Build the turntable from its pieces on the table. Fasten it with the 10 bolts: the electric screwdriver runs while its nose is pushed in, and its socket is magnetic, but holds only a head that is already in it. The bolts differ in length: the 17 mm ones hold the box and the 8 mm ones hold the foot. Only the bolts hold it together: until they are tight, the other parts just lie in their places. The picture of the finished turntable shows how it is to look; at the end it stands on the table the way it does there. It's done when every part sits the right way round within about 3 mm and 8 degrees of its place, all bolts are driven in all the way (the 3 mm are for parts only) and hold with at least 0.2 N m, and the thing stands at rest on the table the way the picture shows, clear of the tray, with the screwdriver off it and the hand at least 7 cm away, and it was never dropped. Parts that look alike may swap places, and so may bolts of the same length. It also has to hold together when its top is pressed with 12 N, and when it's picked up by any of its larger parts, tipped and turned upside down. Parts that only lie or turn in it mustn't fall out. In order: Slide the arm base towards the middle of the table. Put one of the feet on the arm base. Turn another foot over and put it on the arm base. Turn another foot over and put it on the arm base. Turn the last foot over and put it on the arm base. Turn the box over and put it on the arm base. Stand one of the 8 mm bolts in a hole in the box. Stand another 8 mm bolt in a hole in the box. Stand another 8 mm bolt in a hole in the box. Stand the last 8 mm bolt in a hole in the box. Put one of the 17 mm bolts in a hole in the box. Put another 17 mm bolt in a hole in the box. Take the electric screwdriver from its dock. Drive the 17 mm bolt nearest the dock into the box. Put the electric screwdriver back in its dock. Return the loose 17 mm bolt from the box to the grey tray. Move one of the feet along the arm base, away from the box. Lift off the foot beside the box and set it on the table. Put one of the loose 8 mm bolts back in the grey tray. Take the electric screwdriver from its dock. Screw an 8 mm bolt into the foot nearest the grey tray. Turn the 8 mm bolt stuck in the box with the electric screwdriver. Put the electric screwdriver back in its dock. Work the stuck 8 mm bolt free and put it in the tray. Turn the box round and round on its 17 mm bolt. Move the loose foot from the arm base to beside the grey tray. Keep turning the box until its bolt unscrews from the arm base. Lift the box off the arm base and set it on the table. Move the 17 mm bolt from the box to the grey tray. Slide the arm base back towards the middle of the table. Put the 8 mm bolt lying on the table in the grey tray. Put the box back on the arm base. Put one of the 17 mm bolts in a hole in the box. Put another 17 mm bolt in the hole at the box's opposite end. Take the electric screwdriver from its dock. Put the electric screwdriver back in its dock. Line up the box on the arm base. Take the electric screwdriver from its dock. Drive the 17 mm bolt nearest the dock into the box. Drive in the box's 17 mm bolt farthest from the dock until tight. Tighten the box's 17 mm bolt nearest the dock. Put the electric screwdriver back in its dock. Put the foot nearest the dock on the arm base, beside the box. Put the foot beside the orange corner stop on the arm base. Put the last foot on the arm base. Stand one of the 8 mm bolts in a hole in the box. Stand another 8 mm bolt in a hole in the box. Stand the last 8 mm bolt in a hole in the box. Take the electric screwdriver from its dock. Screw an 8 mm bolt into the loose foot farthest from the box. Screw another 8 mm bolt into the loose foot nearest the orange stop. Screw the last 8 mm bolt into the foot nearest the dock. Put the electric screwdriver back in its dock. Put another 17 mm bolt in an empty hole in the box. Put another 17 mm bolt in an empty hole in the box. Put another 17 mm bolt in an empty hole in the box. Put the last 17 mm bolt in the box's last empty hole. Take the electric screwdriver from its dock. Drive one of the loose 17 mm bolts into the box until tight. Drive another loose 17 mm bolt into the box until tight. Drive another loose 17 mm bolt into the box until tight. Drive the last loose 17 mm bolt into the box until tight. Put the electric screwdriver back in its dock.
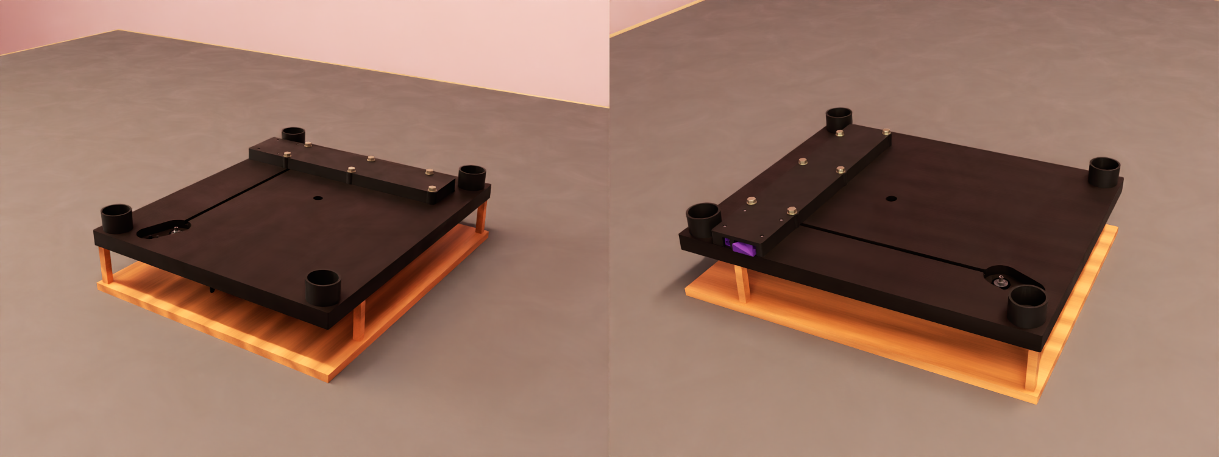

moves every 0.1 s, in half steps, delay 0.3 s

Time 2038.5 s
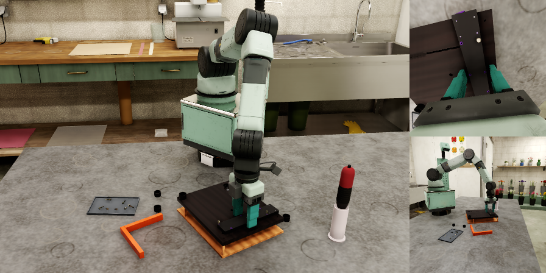C524 R533666477501600501552501415054e540545529

R500500500500500500460
R500500500500500500460
R500500500500500500490
R500500500500500500490
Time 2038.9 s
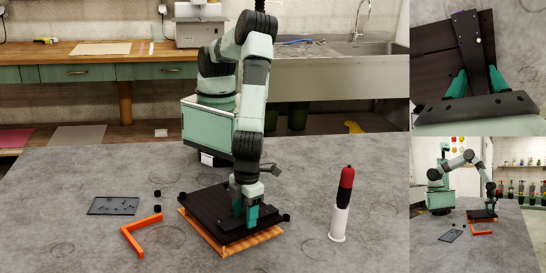C524 R533667477501600501552500415041e540545529

R500500500500500500490
hold
hold
hold
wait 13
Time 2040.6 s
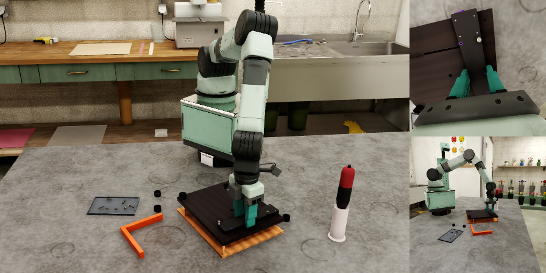C524 R533667477501600501552500415040e540545529

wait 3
R500498500
R500494500
R500490500
R500490500
R498492501
R497494502
R497498502
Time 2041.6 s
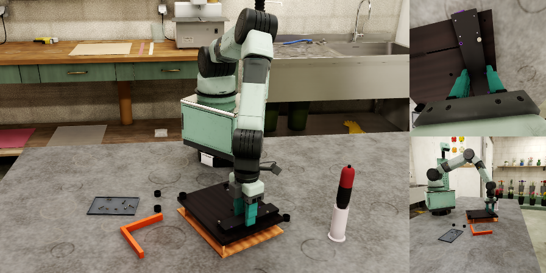C524 R533665477501600501552500415040e540544529

R495500503
hold
hold
R500500500
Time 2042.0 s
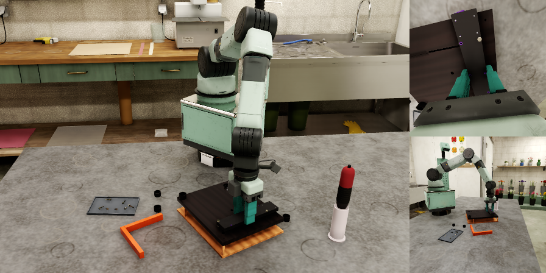C524 R532665478501600501552500415040e540543530

hold
hold
hold
hold
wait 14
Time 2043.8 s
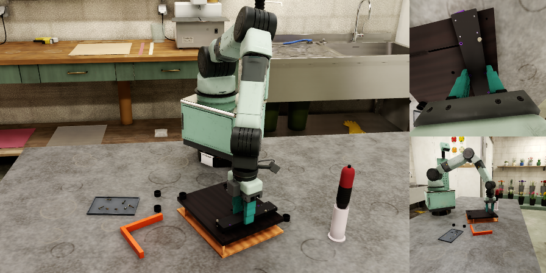C524 R532665478501600501552500415040e540543530

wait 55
R500502500
R500504500
R500506500
R500506500
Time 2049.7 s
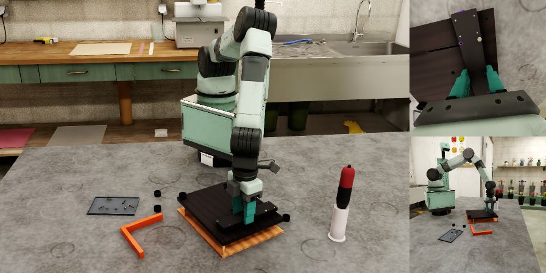C524 R532665478501600501552500415040e540543530

hold
R500504500
R500506500
hold
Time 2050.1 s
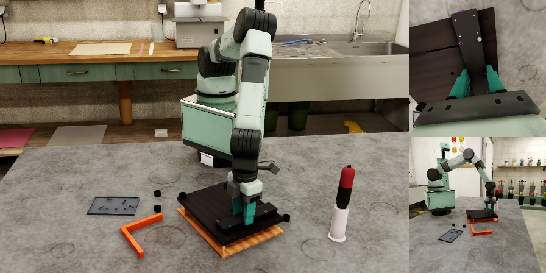C524 R532666478501600501552500415040e540544529

R498504501
hold
hold
hold
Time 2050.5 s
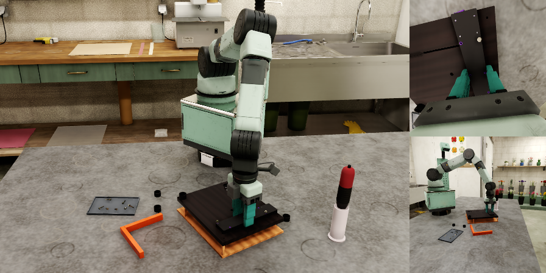C524 R532667478501600501552500415040e540545529

hold
hold
hold
hold
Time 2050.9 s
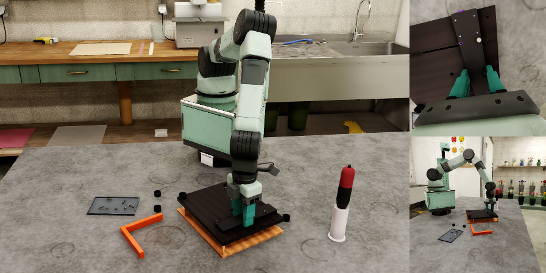C524 R532667478501600501552500415040e539545529

hold
hold
hold
hold
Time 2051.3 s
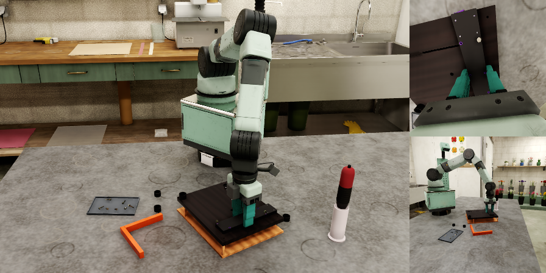C524 R532667478501600501552500415040e540545529

hold
hold
hold
hold
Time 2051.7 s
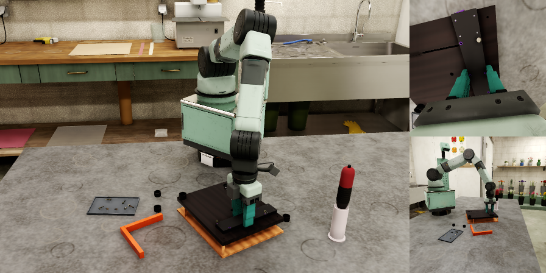C524 R532667478501600501552500415040e540545529

hold
hold
hold
hold
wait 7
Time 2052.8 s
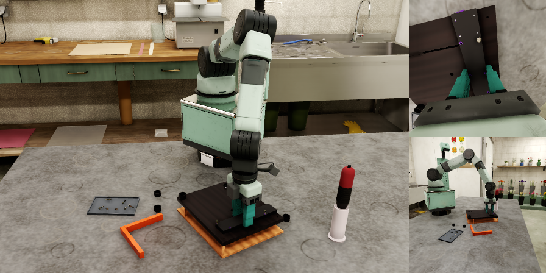C524 R532667478501600501552500415040e540545529

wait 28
R502500499
hold
R502500499
hold
hold
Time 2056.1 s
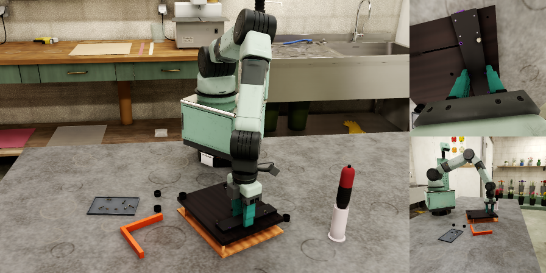C524 R532667478501600501552500415040e540545529

hold
hold
hold
hold
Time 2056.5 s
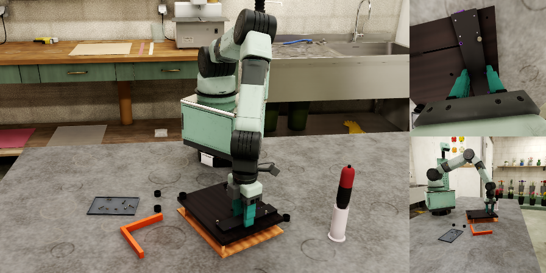C524 R532667478501600501552500415040e540545529

hold
hold
hold
hold
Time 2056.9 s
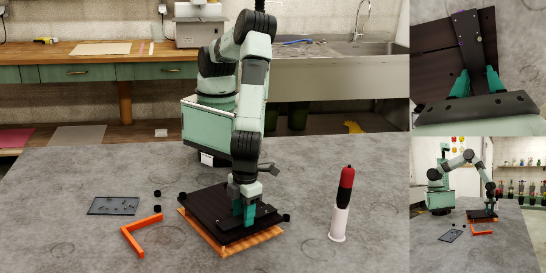C524 R532667478501600501552500415040e540545529

hold
hold
hold
hold
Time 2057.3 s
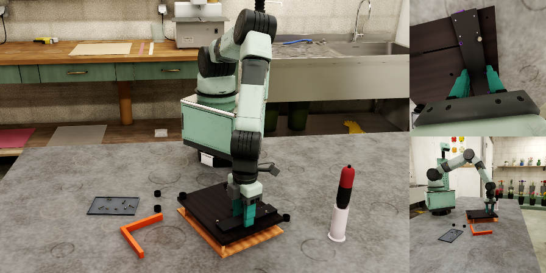C524 R532667478501600501552500415040e540545529

hold
hold
hold
hold
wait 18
